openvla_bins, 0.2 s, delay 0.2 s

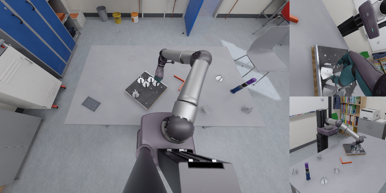R 114 -152 909, -32 43 84, 7 90 -44, 22, tips 15 20 124, 15 69 125, 7 45 63, -10 43 56, -22 42 51. Base. Camera 848, 0 -41 -91

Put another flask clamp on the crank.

128 128 128 128 128 128 75 128 125 128 128 132 128 128 128 128 128 128 128 128 128 128 128 128 128
